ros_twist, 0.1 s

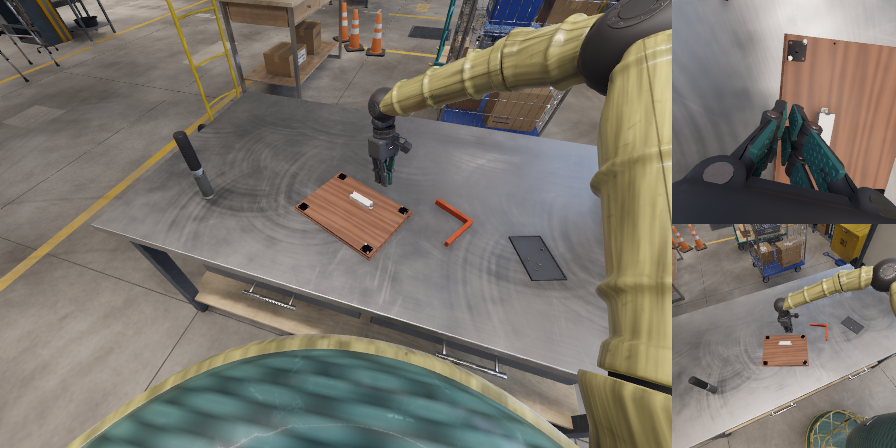R 819 -8 82, -12 -13 -98, -75 66 1, 6. Camera 126 14 664, 63 12 -77, 19 -98 0

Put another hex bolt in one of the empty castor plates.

twist: {linear: {x: 0.072, y: 0.213, z: -0.005}, angular: {x: 0.35, y: -0.30, z: 0.34}}
gripper: {position: 0.000}
